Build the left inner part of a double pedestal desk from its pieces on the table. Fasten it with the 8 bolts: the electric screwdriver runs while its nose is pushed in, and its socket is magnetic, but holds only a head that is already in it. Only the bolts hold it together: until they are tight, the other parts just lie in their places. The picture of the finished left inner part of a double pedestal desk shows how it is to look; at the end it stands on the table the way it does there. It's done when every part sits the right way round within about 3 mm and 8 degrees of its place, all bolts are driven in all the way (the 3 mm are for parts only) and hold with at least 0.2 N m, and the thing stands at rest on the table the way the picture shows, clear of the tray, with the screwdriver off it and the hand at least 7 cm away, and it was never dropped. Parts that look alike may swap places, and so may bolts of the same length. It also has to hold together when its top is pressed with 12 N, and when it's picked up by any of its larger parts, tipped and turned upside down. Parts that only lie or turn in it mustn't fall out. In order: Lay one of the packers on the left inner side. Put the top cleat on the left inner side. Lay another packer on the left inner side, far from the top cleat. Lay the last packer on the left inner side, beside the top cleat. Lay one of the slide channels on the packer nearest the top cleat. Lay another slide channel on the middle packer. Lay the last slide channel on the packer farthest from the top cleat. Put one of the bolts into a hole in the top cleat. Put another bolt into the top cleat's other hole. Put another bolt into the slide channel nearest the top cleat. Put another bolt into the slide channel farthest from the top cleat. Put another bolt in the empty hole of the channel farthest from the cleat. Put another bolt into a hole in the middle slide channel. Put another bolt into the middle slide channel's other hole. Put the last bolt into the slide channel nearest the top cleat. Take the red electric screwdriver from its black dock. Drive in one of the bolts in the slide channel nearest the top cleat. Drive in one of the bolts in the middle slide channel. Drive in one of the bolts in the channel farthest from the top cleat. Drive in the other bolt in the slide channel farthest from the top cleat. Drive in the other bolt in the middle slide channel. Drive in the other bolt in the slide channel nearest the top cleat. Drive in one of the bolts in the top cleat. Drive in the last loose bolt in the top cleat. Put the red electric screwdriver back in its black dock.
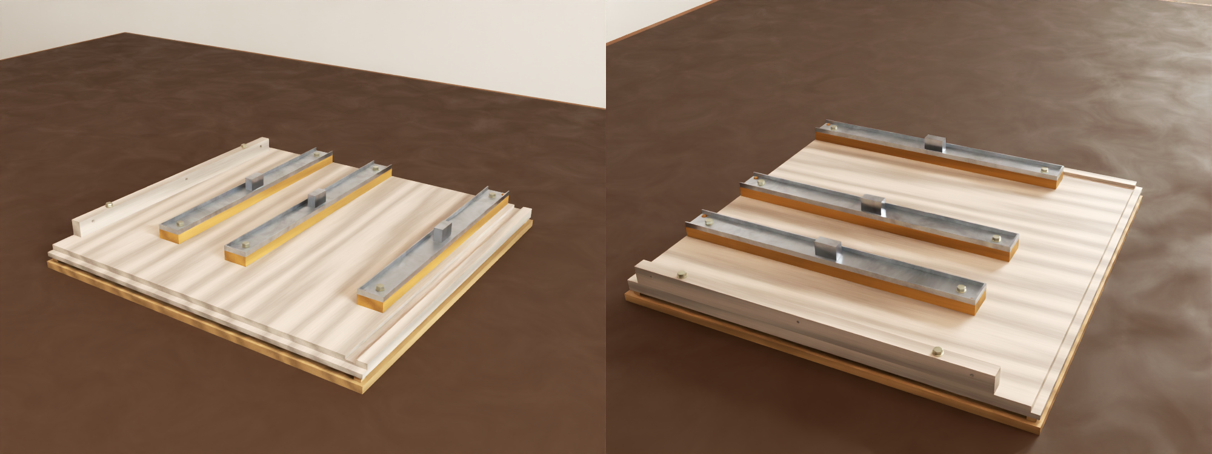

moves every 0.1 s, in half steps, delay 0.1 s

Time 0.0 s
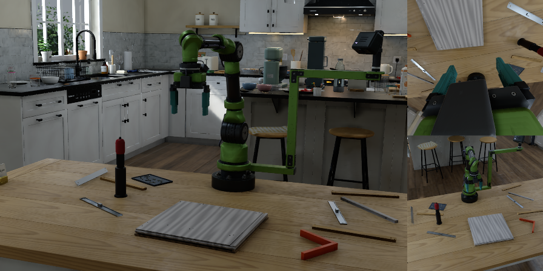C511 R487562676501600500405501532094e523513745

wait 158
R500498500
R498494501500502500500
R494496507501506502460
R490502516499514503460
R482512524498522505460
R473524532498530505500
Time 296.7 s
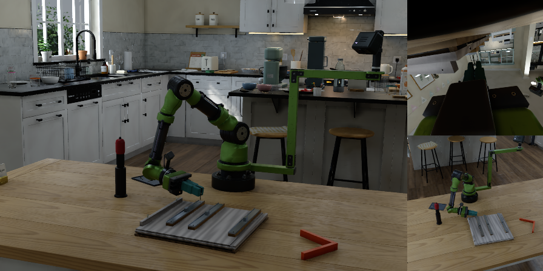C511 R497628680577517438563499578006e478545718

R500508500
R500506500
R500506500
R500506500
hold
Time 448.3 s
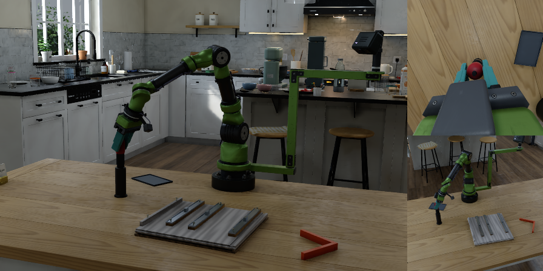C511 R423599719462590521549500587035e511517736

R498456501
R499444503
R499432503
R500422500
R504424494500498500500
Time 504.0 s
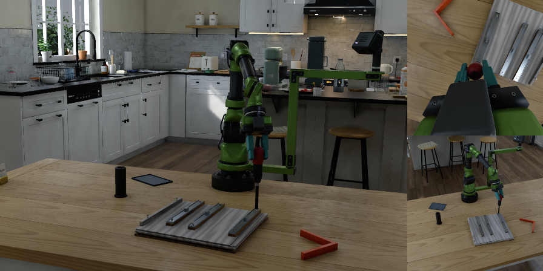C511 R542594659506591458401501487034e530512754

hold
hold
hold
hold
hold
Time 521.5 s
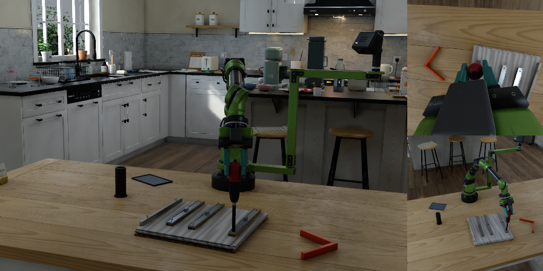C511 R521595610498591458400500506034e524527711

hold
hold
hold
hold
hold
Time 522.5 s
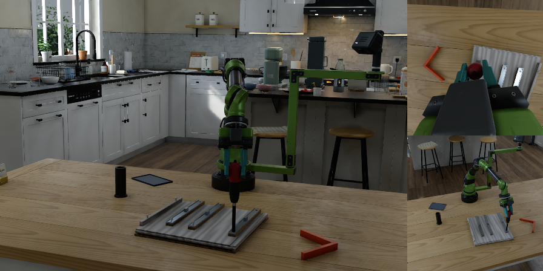C511 R521595610498590457400500506034e524527711

hold
hold
hold
hold
R499514498
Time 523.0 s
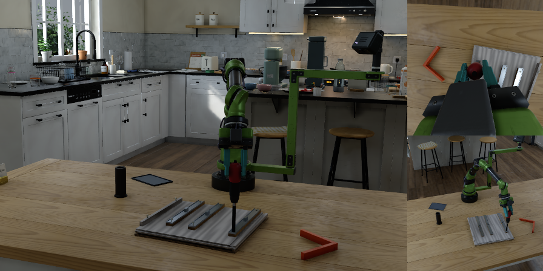C511 R521595610498590457400500504034e524527711

hold
R499516498
hold
hold
hold
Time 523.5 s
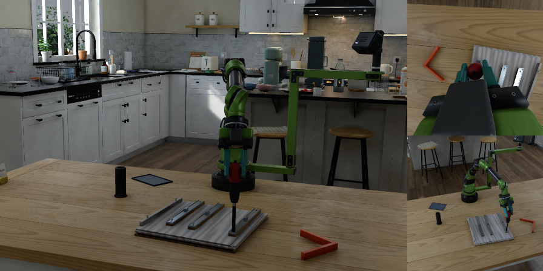C511 R521595610498591458400500506034e524527710

hold
hold
R500512500
R500504500
R500494500
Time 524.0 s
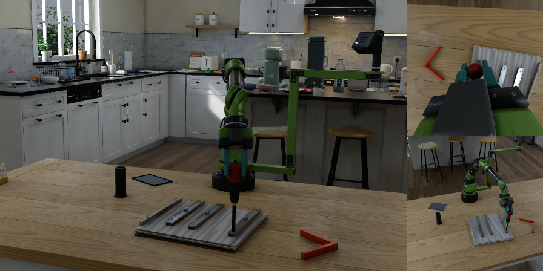C511 R521595610498590457400500506034e524527711

R500488500
R500486500
hold
hold
hold
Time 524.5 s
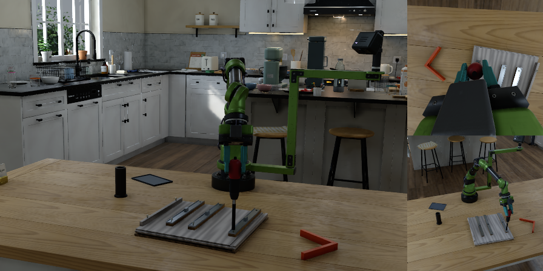C511 R521593610498591458400500506034e525527711

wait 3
R500496500
R500492500
R496484502
R490478502500502500500
R479474507500504500500
R467472513500508500500
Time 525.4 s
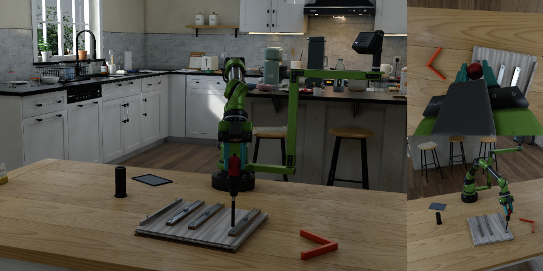C511 R519589610497591458400500507034e524526712

R453474517498510501500
R443482524500512500500
R438486527500514500500
R434486529500514500500
R438490527500512500500
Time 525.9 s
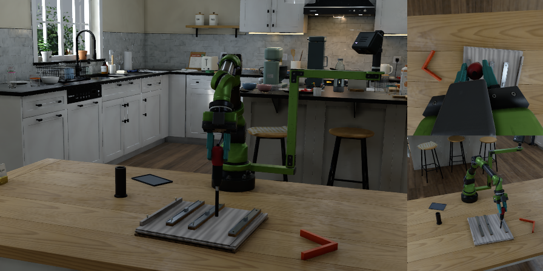C511 R505584616493590458402500518034e521523718

R442496527500512500500
R451498523500510500500
R464502517500508500500
R478504510500506500500
R489504505
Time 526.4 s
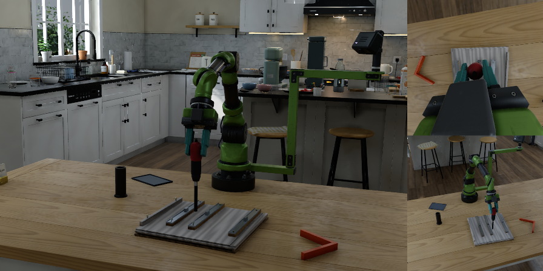C511 R492584622489590459404500527034e519521721

hold
R498500501
hold
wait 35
R501500502
R503514501
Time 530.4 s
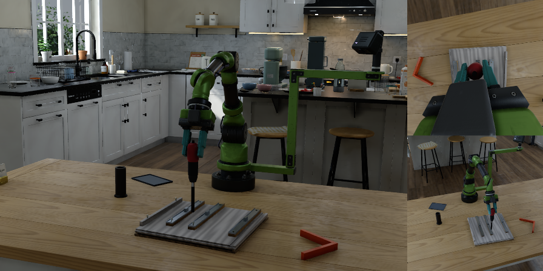C511 R491584623489590459404500527034e519521721

R503526501
R503528501
R503524501
R502518499
R500512500
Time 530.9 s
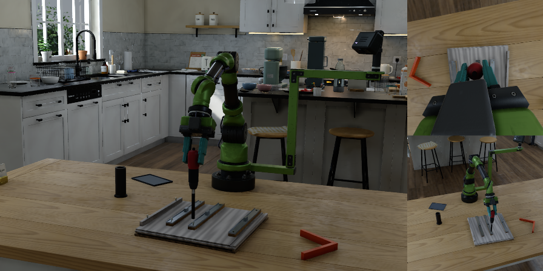C511 R491591623489590459404500527034e518522720

R500508500
R500506500
R500504500
R501504502
R501504502500500500500
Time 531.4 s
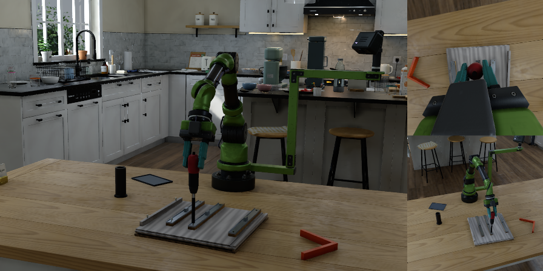C511 R491593623489590459404500527034e518522719

hold
R500506500
hold
R500508500
hold
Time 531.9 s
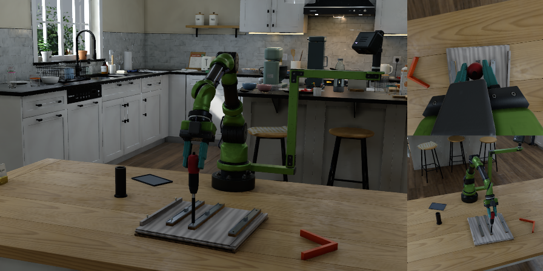C511 R491593623488590458404500527034e518522719

R501508502
R501508502
R500508500
hold
hold
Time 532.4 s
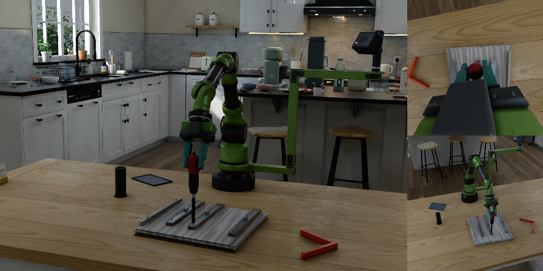C511 R491593623488590458404500527034e518522719

hold
hold
hold
hold
hold
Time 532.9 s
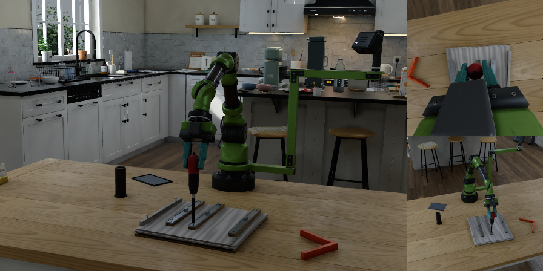C511 R491593623488590458404500527034e518522719

R500510500
hold
R500510500
R500510500
R500512500
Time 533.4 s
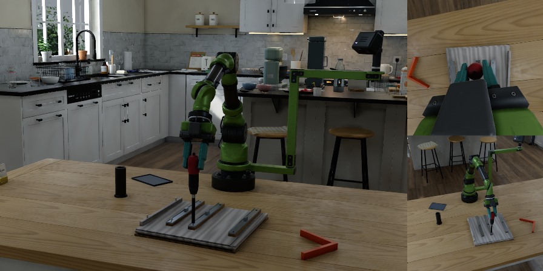C511 R491593623489590458404500527034e518522719

hold
hold
hold
R500512500
hold
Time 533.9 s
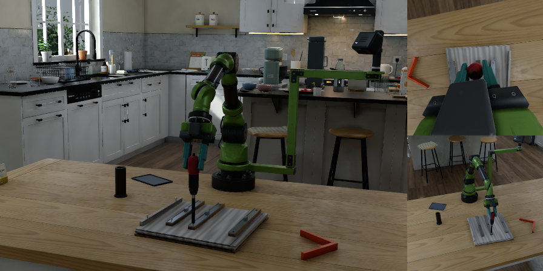C511 R491594623489590458404500527034e518522719

hold
hold
R500512500
hold
hold
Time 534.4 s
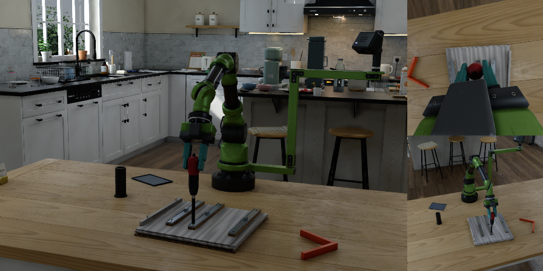C511 R491594623489590458404500527034e518522719

hold
hold
hold
hold
hold
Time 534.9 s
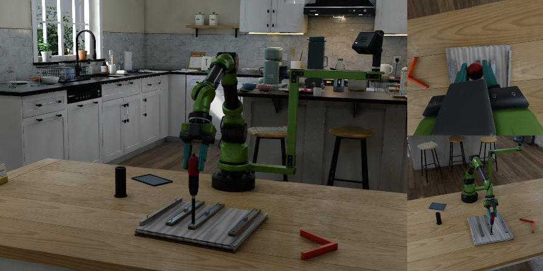C511 R491594623489590458404500527034e518522719

hold
hold
R500512500
hold
R500512500
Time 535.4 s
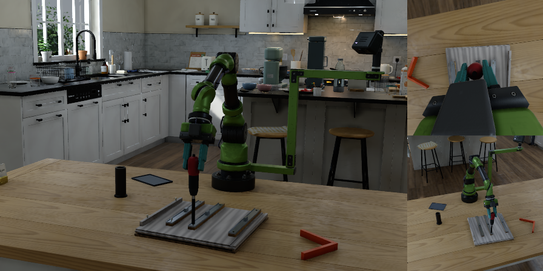C511 R491594623489590458404500527034e518522719

R500512500
hold
R500512500
R500514500
hold
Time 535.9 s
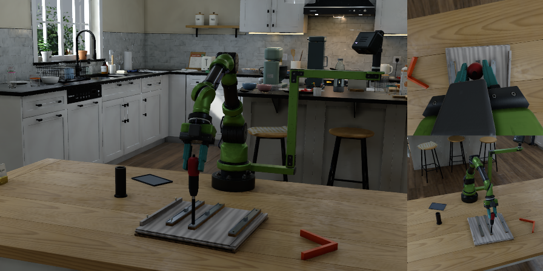C511 R491595623489590458404500527034e518522719

hold
hold
hold
hold
hold
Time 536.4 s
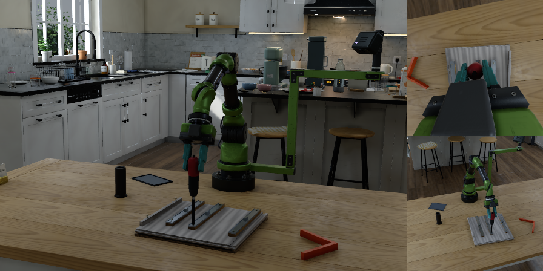C511 R491595623489590458404500527034e518522719

R500514500
hold
hold
hold
hold
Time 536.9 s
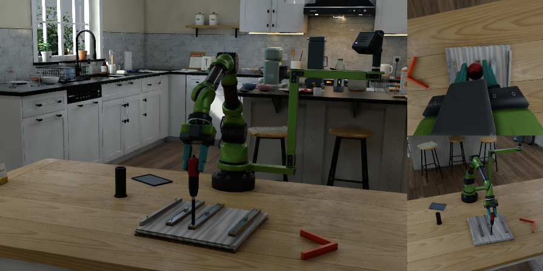C511 R491595623488590458404500527034e518522719

hold
hold
R500514500
hold
hold
